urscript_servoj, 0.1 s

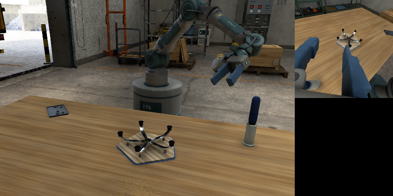R joints -56 38 80 -58 81 -53, 539 392 1016, 64 -56 -53, -71 -69 -14, 66. Torso joints 73. Base. Camera 1503 407 1265, -90 -28 -34, -31 95 1
servoj([-0.9860, 0.6691, 1.3958, -1.0144, 1.4132, -0.9195])
rq_move(67)
set_torso([0.073])
set_base([0.000, 0.000, 0.0000])

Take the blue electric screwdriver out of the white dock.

servoj([-1.0514, 0.7251, 1.3908, -1.1401, 1.4411, -0.8791])
set_base([0.000, 0.000, 0.0001])
